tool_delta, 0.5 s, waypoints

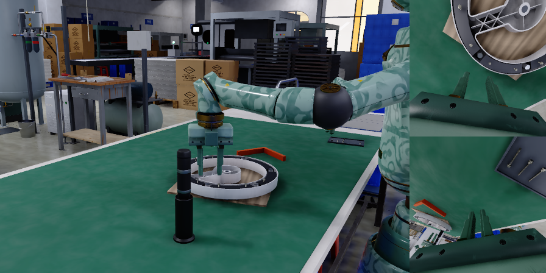R 533 345 1473, -28 80 -52, 91 39 11, 12. L 18 320 889, 1 100 -1, 100 -1 6, 38. Base. Camera 417, 0 25 97, 100 -1 0

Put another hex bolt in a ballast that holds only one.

R533653428487478555500 L500499500500500500500 B500500500
